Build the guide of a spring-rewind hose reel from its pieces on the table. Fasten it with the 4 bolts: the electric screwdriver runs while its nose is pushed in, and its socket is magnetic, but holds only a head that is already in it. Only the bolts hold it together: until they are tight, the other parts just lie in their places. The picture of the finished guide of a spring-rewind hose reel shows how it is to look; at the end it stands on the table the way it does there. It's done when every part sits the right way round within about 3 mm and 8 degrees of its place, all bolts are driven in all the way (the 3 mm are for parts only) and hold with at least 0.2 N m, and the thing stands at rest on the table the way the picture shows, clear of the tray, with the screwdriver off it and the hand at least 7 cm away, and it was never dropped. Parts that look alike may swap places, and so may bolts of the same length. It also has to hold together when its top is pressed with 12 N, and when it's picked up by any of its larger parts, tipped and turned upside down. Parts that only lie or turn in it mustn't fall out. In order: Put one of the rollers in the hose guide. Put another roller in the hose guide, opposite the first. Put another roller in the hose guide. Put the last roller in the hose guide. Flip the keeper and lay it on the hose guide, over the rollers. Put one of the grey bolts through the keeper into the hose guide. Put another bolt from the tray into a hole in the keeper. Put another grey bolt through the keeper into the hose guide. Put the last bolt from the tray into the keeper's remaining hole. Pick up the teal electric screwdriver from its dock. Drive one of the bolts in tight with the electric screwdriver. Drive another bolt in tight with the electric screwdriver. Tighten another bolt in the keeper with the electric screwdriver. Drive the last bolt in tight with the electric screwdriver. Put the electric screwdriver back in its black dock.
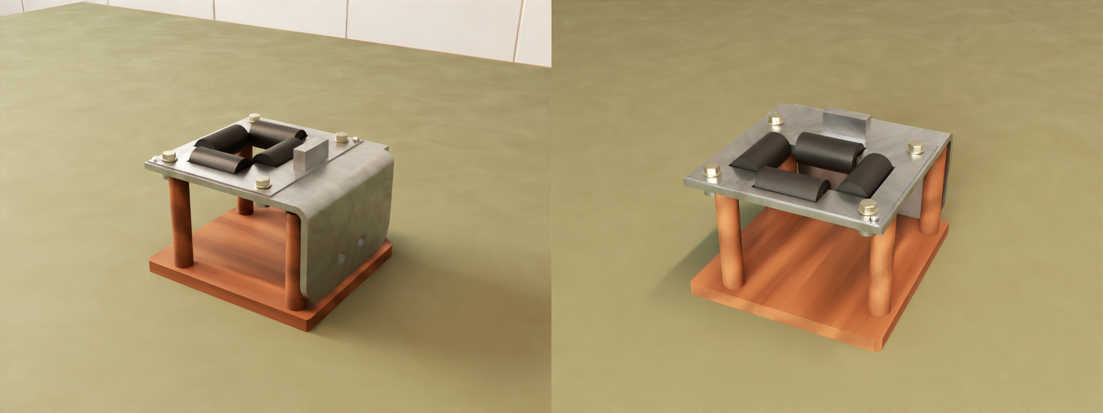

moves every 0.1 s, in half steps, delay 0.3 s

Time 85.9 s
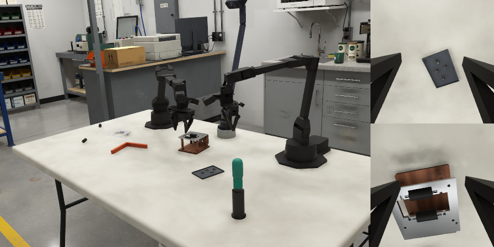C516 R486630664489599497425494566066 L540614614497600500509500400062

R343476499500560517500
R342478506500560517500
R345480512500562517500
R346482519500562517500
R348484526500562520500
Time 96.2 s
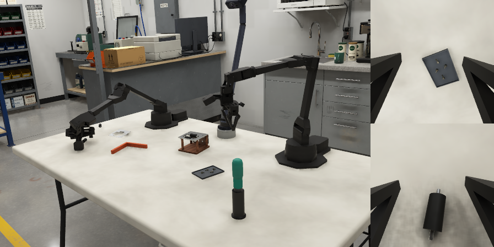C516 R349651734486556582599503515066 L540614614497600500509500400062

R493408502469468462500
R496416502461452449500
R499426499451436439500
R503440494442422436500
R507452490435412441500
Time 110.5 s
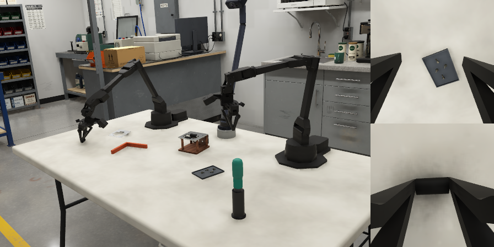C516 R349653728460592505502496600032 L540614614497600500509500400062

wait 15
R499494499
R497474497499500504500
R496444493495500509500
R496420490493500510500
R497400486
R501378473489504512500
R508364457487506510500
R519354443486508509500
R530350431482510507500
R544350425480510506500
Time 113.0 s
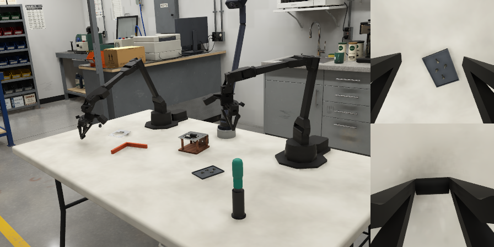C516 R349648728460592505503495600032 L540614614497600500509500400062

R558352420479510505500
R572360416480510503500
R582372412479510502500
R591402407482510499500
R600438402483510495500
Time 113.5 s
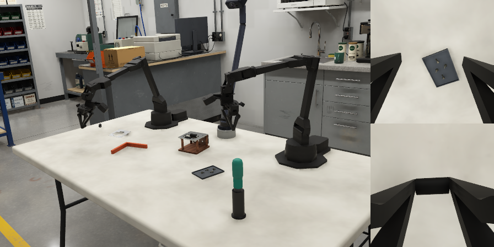C516 R357627715462592503511502599032 L540614614497600500509500400062

R608462401484510493500
R612478403486510492500
R618488408486510492500
R623492412489510492500
R627490414489510492500
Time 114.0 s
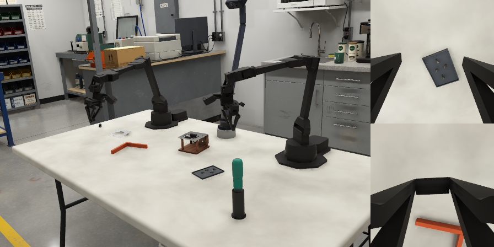C516 R375617698466594497519510598032 L540614614497600500509500400062

R631490418489510492500
R634490423487510490500
R636492433488510489500
R639492439491508489500
R642492445491508489500
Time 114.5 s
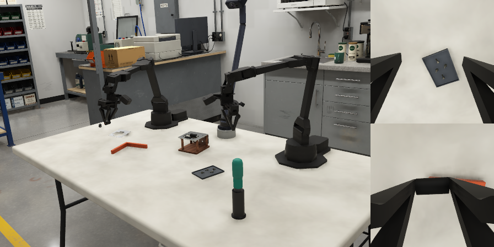C516 R399618682472596494528515595032 L540614614497600499509500400062

R645490453493508490500
R643490463493508490500
R644492471494508489500
R647494477494510489500
R648494484497510489500
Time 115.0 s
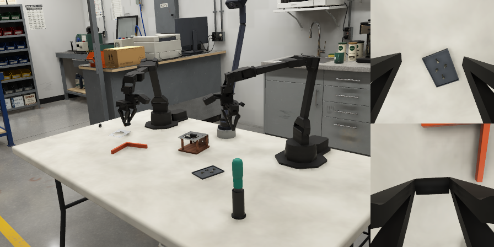C516 R425618672478597491537516592032 L540614614497600499509500400062

R648496490497510489500
R648504498497508489500
R649514504498508490500
R647524511500506492500
R645534517501506490500
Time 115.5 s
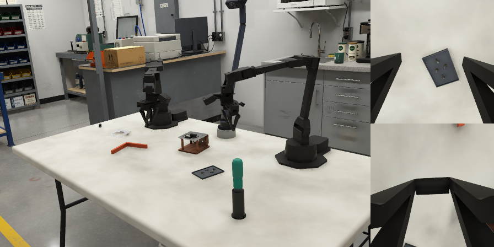C516 R453620668485598491545515588032 L540614614497600499509500400062

R635540524503504491500
R624546527503504491500
R604546527501504493500
R584544525
R558536517500502497500
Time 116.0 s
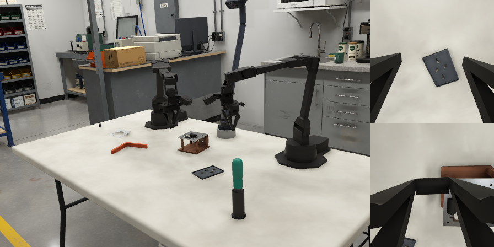C516 R480625671491599493551511586032 L540614614497600499509500400062

R536526509500500497500
R518514504
hold
hold
hold
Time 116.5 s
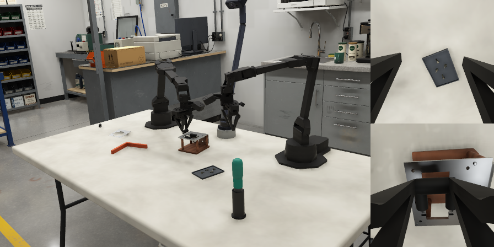C516 R493634675493600494552508585032 L540614614497600499509500400062

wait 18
R504498498
R503502500
R503506500
R504510501
R503510500499502499500
R501512499
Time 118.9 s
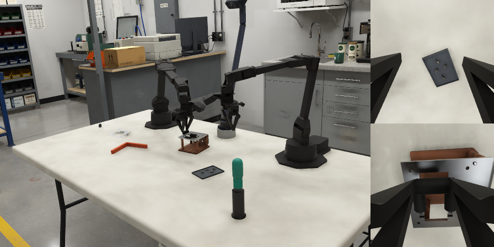C516 R493634675493600495552508585032 L540614614497600499509500400062

R500508497503502497500
R500504497507500493500
R500502497513500490500
R500504497514500488500
R500506494511500491500
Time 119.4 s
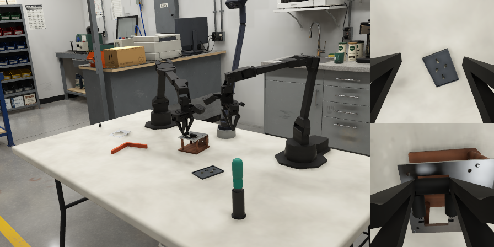C516 R493637675494600495553508585032 L540614614497600499509500400062

R500508492
R501498493500500497500
R504482496493500499500
R506476497487500502500
R506476497483498503500
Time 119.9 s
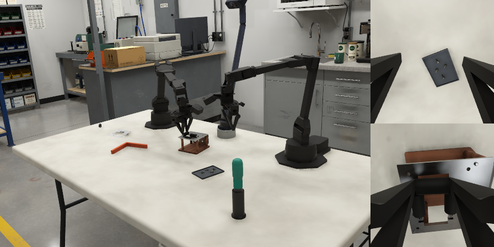C516 R493637675499600501553499585032 L540614614497600499509500400062

R507476498480498506500
R507478498480498506500
hold
hold
hold
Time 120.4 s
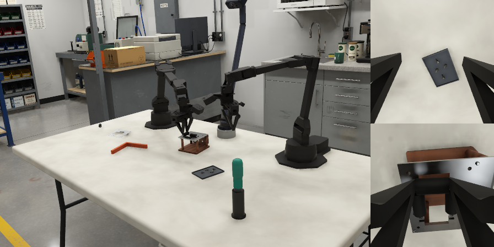C516 R493637675497600498553504585032 L540614614497600499509500400062

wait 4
L499486499500500506500
hold
R504480498496500499500
R506484500499500499500
R506484500500500500500
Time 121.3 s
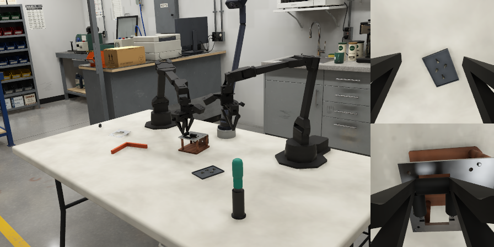C516 R494637675494600493553509584032 L540614614497600500509500400062

R506482500501500501500
R503486497
R500494497
R498502496
R498506496499500499500
R499506499503500497500
R500504500508500491500
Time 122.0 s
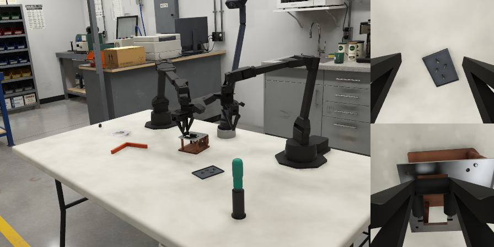C516 R494636675493600495553508585032 L540614614496600500509500400062

R501500499513500490500
R501496496513502490500
R501494493508502491500
R500494492
R501480493496500496500
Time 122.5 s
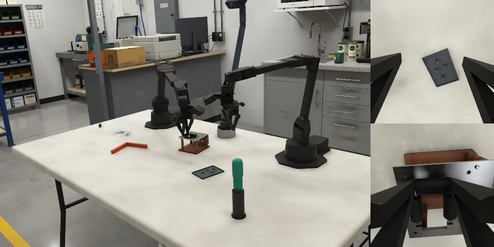C516 R494639675496600499553503585032 L540614614496600500509500400062

R503460494489500497500
R504456496483500500500
R504456496477498503500
R506456494476498505500
R506456494476498505500
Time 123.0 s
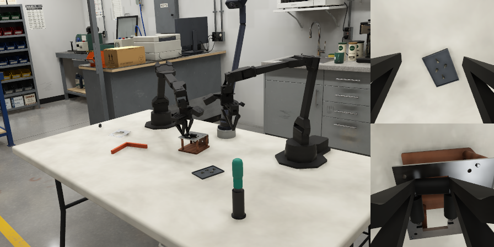C516 R494639675499600503553498585032 L540614614496600500509500400062

hold
hold
hold
hold
hold
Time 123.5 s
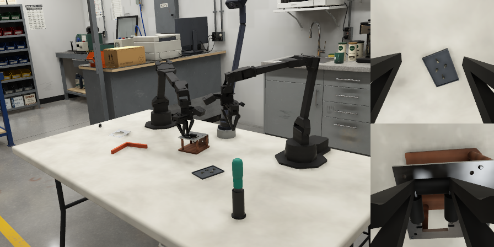C516 R494640675494600496552507585032 L540614614496600500509500400062

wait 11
R504456496
hold
hold
hold
R504456496489500497515
R504462496491500497508
R503470494494500497500
R503472494
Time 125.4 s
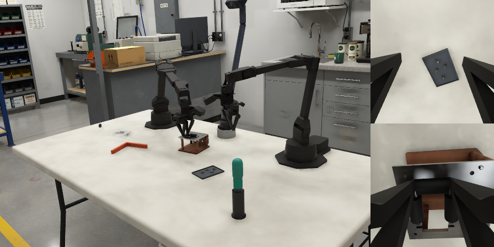C516 R494640675494600495552508585032 L540614614496600500509500400062

hold
R503458491491500497500
R501442490490500496500
R496428490489500497500
R486414489489502497525
R464400485487506499500
R440388484487508502500
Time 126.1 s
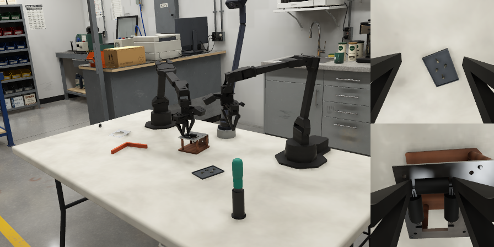C516 R494639675494600495552508585040 L540614614496600500509500400062

R412388482487512505500
R388392484490516507500
R368398490490518510500
R356406498492520511500
R349418508493520513500
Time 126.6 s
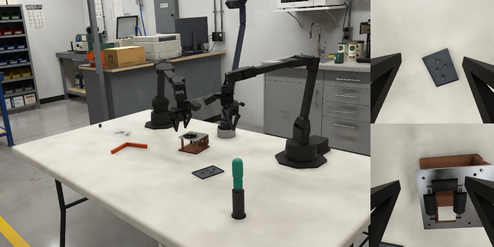C516 R487631674491600496555509583065 L540614614496600500509500400062

R346432516495522514500
R348442523495522514500
R351450532497520514500
R354452540497520514500
R354452546500520514500
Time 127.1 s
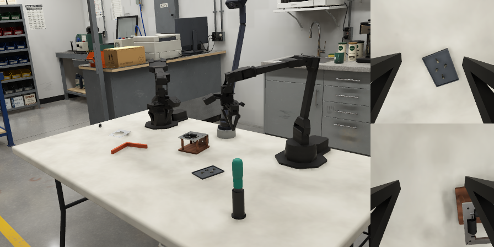C516 R461623674482598499564512576065 L540614614496600500509500400062

R355452553500520514500
R354450557500520514500
R357450565500520514500
R359450572503520514500
R363450579503520514500
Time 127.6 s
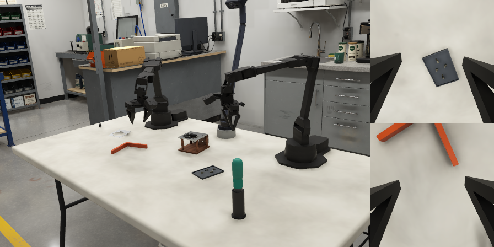C516 R433621680473596507572515568065 L540614614496600500509500400062

R365452584505520513500
R368454589503520514500
R371458595506520514500
R378460602506520514500
R385462609506518514500
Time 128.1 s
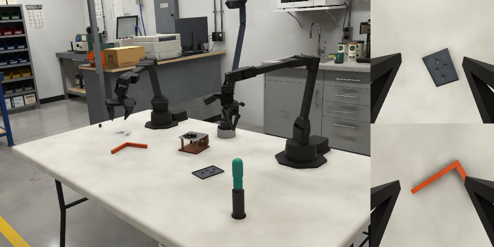C516 R406619693468593517578516560065 L540614614496600500509500400062

R394464617506518511500
R399462622506518511500
R407462627509518511500
R414462631509518511500
R424464632510518510500
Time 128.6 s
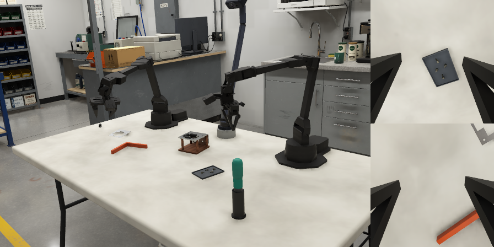C516 R383618711465589530584516551065 L540614614496600500509500400062

R431466636510518510500
R437470639511518508500
R442474641511518508500
R451484641510516507500
R461494639511516505500
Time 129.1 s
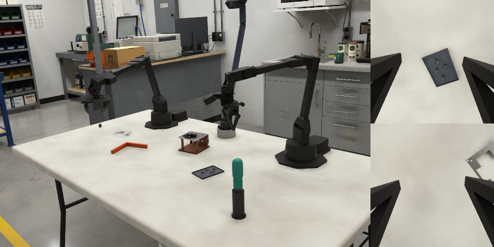C516 R367617736467584543590513542065 L540614614496600500509500400062

R466520628513514504500
R469546617514514500500
R474564605513512498500
R482582597511510497500
R491592594510508496500
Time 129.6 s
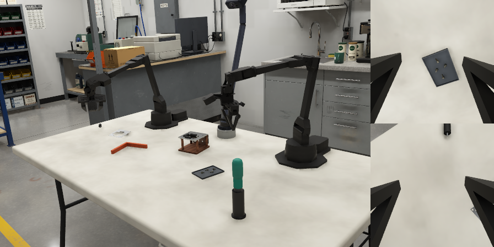C516 R358620759473579555594509534065 L540614614496600500509500400062

R496592591510508496500
R502584585507506496500
R506574575506506494500
R507556559504504496500
R511540544
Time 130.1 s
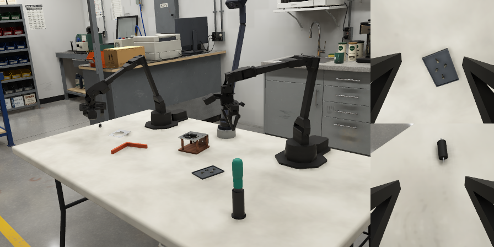C516 R355636780479575563596504527065 L540614614496600500509500400062

R508524527
R505510515
hold
hold
hold
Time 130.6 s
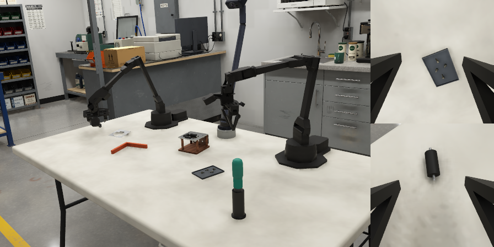C516 R356647791483574565597500524065 L540614614496600500509500400062

hold
hold
hold
hold
hold
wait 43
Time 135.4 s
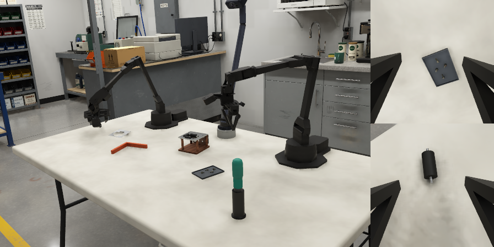C516 R357648792484574566597500525065 L540614614496600500509500400062

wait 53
R496496504501500501500
R496498510504500501500
R495500520509498503500
R494504536513496504500
R494510547520494505500
R493514557524492507500
R491518555527492506500
R493516548526492505500
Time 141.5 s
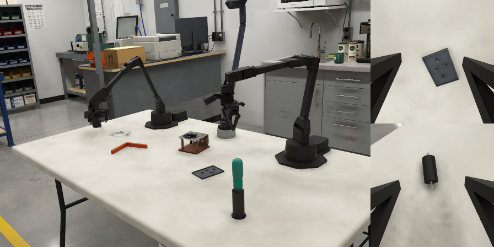C516 R356648794483571568597500525065 L540614614496600500509500400062

R494514538521492504500
R495510526517494502500
R498506517
hold
R499500507
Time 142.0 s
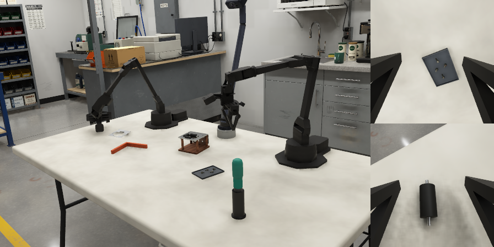C516 R355651803477559577596499530065 L540614614496600500509500400062

hold
hold
hold
hold
hold
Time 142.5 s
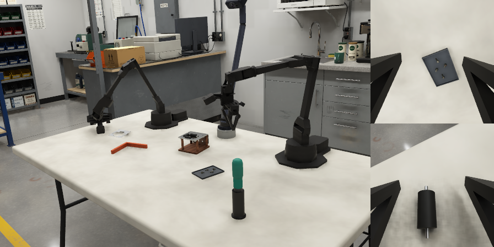C516 R355653805475556579595498531065 L540614614496600500509500400062

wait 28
R500494503501500501500
R497492503
R494476500500500506500
R491456497499500507500
R492442500497500503500
R493426504497500494490
R497416511495496482500
R503412517492492468500
R512418520486486451500
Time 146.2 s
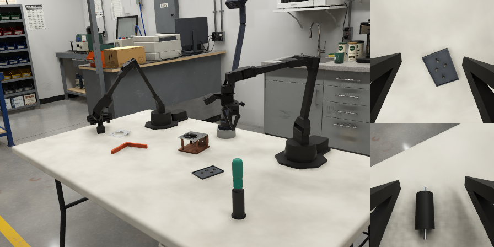C516 R355652805476556579595496532065 L540614614496600500509500400062

R516428518479478438500
R517442514472470431500
R514454508463462429500
R510464501456454433500
R504472496449448437500
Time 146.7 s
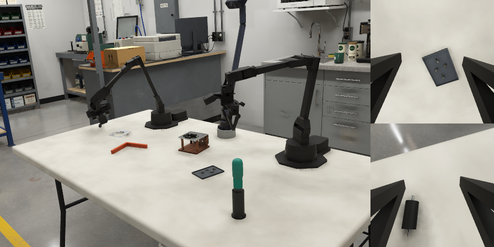C516 R358642808489565575586468541055 L540614614496600500509500400062

R498488490445440445500
R494504486441434449500
R487512482437428459500
R475516479436424469500
R468520481440430482500
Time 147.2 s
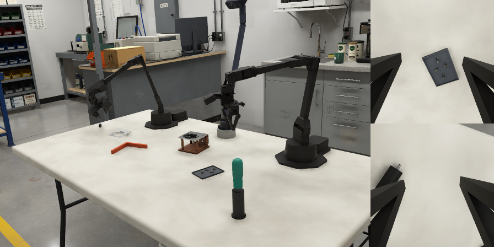C516 R362642808509584553540449576055 L540614614496600500509500400062

R466520484450438491500
R470516488462454499500
R474510492473466502500
R482504496
R486500497492492503500
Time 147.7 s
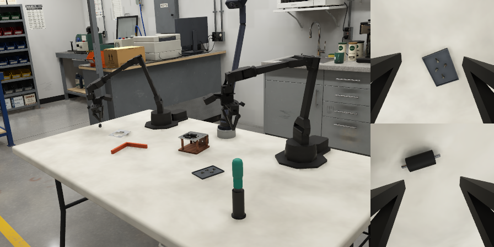C516 R360646804513596523488478597055 L540614614496600500509500400062

R489496500496498504500
hold
hold
hold
hold
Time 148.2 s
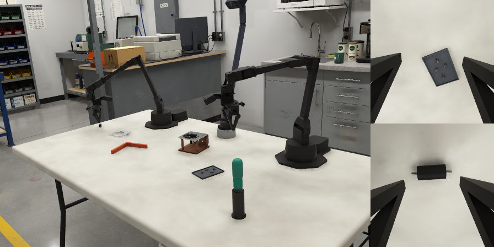C516 R357648803511599510470493595055 L540614614496600500509500400062

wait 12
R492496500500500503488
R490504499
R489516497
R490526496500498503500
R493528496
R497524497
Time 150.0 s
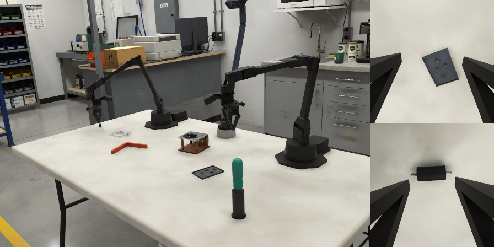C516 R357649803511599510470494595043 L540614614496600500509500400062

R500516497
hold
hold
R499500499
R499500499500500500480
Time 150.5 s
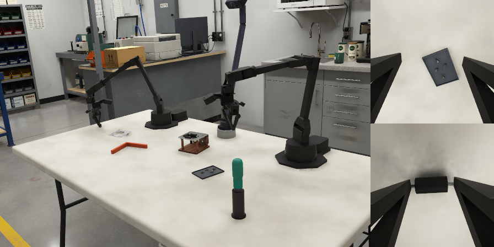C516 R356654802510599510469493595043 L540614614496600500509500400062

hold
hold
hold
hold
hold
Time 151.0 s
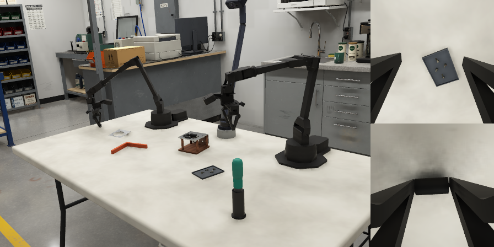C516 R356654802510599510469494595033 L540614614496600500509500400062

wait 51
R497496500
R493478499500500506500
R486454497500500508500
R481432493500502511500
R478410485
R472388471502504516500
R468376455502506516500
R465366436502510516500
R464362419502512516500
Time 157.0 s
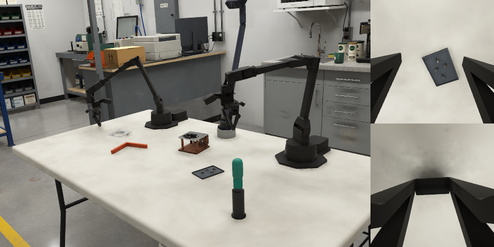C516 R356651802511599510469494595032 L540614614496600500509500400062

R470356404502512518500
R478354393500512517500
R488368386500512514500
R495390384500512511500
R500408378502512510500
